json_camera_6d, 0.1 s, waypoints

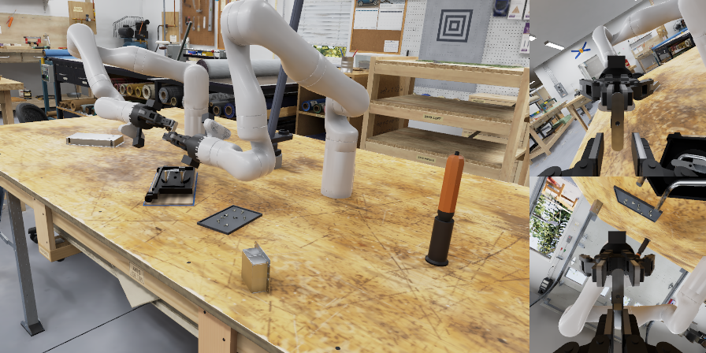R -275 -154 1239, 76 24 -61, 54 29 79, 7. L -255 -102 1206, -74 -24 62, 56 30 78, 29. Camera 1203, 5 -95 -31
{"right": {"position": [-0.275, -0.154, 1.239], "rotation": [-0.364, 0.927, -0.093, 0.544, 0.293, 0.786], "gripper": 0.007}, "left": {"position": [-0.255, -0.102, 1.206], "rotation": [0.370, -0.925, 0.090, 0.555, 0.298, 0.777], "gripper": 0.029}}

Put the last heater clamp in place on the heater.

{"right": {"position": [-0.275, -0.153, 1.240], "rotation": [-0.364, 0.927, -0.093, 0.545, 0.293, 0.786], "gripper": 0.000}, "left": {"position": [-0.245, -0.099, 1.197], "rotation": [0.370, -0.925, 0.090, 0.555, 0.297, 0.777], "gripper": 0.029}}
